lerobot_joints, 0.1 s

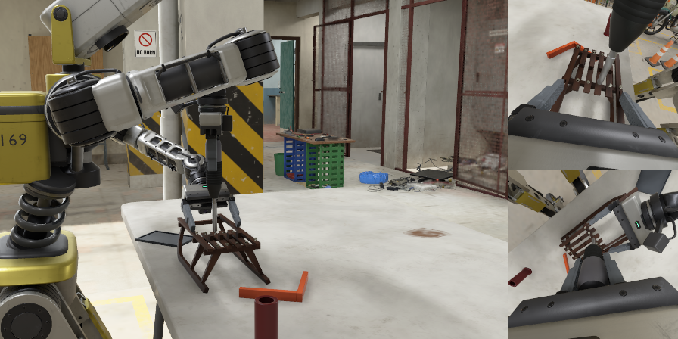R joints 108 2 -94 97 -73 85 -67, 337 74 255, 0 -2 -100, 34 94 -1, 37. L joints 53 66 -84 115 -55 34 -76, 347 104 107, 3 -85 -52, -100 -3 0, 103. Torso joints 402. Base. Camera 22 -1134 447, 32 93 -16, 95 -32 0
{"right_j1.pos": 107.8, "right_j2.pos": 1.7, "right_j3.pos": -94.3, "right_j4.pos": 96.6, "right_j5.pos": -72.6, "right_j6.pos": 85.3, "right_j7.pos": -66.8, "right_grip.pos": 34, "left_j1.pos": 53.5, "left_j2.pos": 66.0, "left_j3.pos": -84.4, "left_j4.pos": 115.3, "left_j5.pos": -55.3, "left_j6.pos": 34.3, "left_j7.pos": -76.4, "left_grip.pos": 94, "t1.pos": 402.5, "forward.pos": 0.0, "left.pos": 0.0, "turn_left.pos": 0.0}

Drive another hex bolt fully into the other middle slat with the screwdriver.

{"right_j1.pos": 107.3, "right_j2.pos": 1.6, "right_j3.pos": -94.7, "right_j4.pos": 96.3, "right_j5.pos": -72.6, "right_j6.pos": 85.2, "right_j7.pos": -67.0, "right_grip.pos": 25, "left_j1.pos": 53.5, "left_j2.pos": 65.8, "left_j3.pos": -84.9, "left_j4.pos": 115.0, "left_j5.pos": -56.1, "left_j6.pos": 34.3, "left_j7.pos": -76.0, "left_grip.pos": 94, "t1.pos": 402.0, "forward.pos": 0.0, "left.pos": 0.0, "turn_left.pos": 0.0}
